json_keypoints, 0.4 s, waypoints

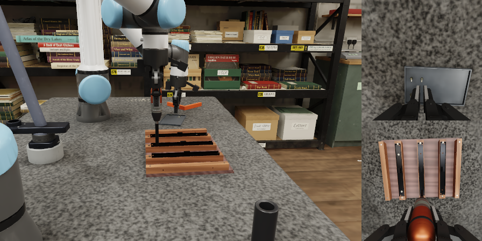R 342 11 183, 1 0 -100, 0 -100 0, 34. L 435 399 49, -5 1 -100, -23 -97 0, 6. Camera 337 -841 379, 9 95 -30, 100 -9 1
{"right": {"points": [341.5, 11.3, 302.6, 342.2, 38.1, 182.5, 342.3, -16.2, 182.7]}, "left": {"points": [441.7, 398.5, 169.0, 432.5, 386.7, 49.2, 438.4, 412.0, 49.1]}}

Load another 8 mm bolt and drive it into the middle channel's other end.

{"right": {"points": [341.6, 11.2, 297.5, 341.6, 20.5, 177.4, 341.6, 0.1, 177.6]}, "left": {"points": [442.5, 398.3, 147.4, 432.2, 385.8, 27.7, 439.1, 413.0, 27.6]}}
